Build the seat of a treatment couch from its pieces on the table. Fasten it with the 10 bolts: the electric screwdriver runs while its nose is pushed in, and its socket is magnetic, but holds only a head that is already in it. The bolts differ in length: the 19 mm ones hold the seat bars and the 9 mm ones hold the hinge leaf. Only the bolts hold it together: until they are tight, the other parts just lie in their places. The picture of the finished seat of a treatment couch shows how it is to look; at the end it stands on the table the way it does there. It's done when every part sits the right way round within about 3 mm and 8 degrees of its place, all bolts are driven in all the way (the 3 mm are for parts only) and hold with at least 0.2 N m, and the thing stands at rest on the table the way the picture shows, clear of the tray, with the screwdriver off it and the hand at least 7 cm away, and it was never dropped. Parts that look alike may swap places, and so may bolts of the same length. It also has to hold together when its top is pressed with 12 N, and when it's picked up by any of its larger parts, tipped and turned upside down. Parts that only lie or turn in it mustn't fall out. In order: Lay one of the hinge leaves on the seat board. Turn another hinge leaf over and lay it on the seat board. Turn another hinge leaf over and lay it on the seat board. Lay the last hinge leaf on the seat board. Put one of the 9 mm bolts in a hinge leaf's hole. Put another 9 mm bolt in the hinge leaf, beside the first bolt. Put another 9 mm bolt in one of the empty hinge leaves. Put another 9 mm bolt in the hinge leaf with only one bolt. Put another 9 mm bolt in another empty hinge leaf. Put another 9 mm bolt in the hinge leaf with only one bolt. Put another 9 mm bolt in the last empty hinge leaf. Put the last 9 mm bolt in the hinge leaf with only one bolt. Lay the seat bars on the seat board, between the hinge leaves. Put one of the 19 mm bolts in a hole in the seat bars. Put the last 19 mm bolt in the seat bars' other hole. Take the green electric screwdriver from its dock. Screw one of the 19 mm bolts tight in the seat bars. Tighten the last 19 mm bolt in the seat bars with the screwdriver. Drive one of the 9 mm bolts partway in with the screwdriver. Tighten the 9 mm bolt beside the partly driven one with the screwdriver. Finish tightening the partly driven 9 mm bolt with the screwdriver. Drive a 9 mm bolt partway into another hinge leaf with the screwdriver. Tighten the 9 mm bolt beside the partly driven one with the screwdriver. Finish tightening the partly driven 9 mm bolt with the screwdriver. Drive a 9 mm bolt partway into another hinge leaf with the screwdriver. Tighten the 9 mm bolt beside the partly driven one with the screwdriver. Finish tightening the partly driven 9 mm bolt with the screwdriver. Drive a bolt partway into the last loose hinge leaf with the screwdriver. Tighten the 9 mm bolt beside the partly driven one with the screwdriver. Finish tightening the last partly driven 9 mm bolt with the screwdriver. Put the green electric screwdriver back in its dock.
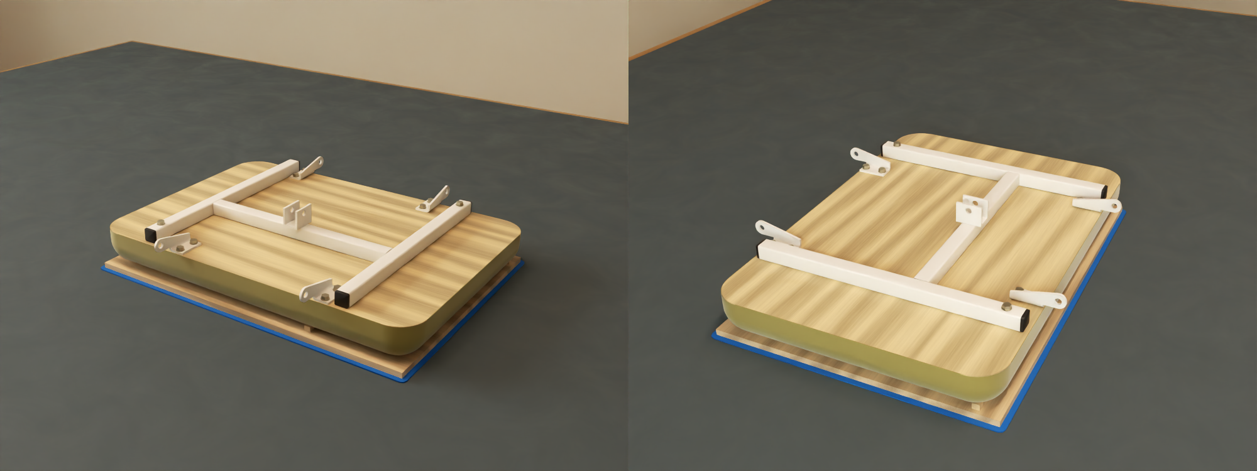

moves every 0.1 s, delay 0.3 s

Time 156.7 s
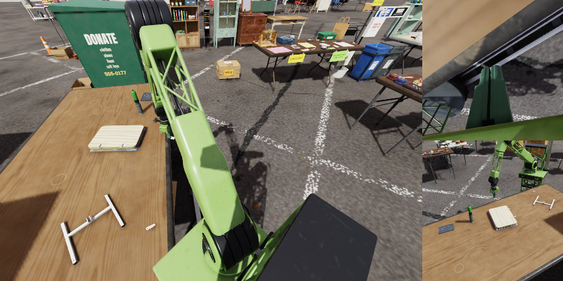C545 R429692448499600499512501599000e453525406

hold
hold
hold
hold
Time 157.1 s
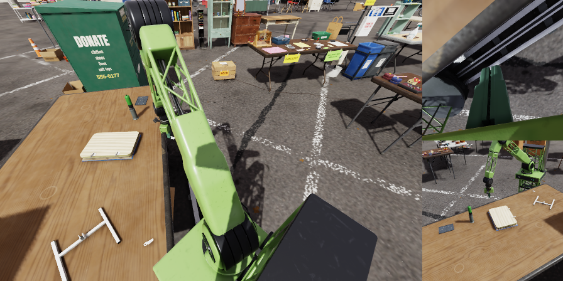C545 R429692448499600499512501599000e453525403

hold
hold
hold
hold
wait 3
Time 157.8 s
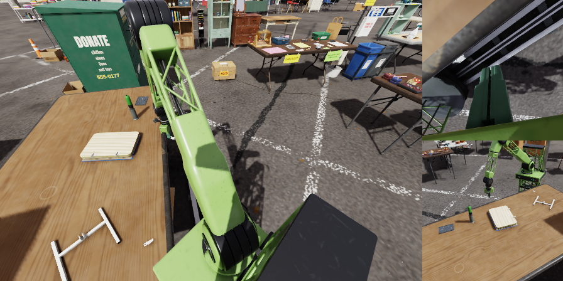C545 R429692448499600499512501599000e453525404

hold
R498500500500501500500
R495500501500503500500
R488499503500507500500
R479498505500511500500
R468496508500517500500
R459495510500522500500
R454494510500525500500
